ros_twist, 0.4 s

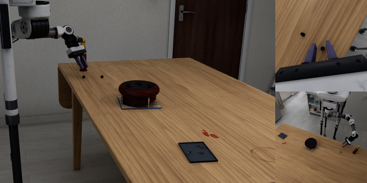R 531 372 832, 36 -44 -82, -78 -62 0, 29. Base. Camera 101 -1758 1347, 32 90 -29, 94 -33 3

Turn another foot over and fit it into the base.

twist: {linear: {x: -0.012, y: 0.028, z: -0.064}, angular: {x: -0.30, y: -0.19, z: -0.32}}
gripper: {position: 0.026}
cmd_vel: {linear: {x: 0.000, y: 0.000}, angular: {z: 0.000}}
